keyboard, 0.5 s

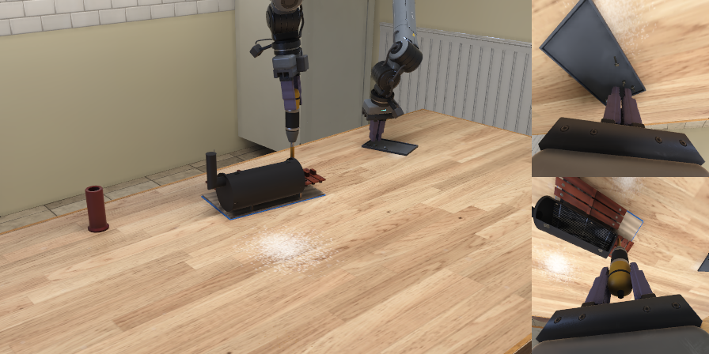R 64 412 1493, 12 99 -4, 35 0 94, 35. L 334 615 1834, -5 97 24, -97 1 -23, 8. Base. Camera 647, 0 38 93, 100 1 0

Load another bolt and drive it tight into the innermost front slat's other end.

R> d2 r1 x35
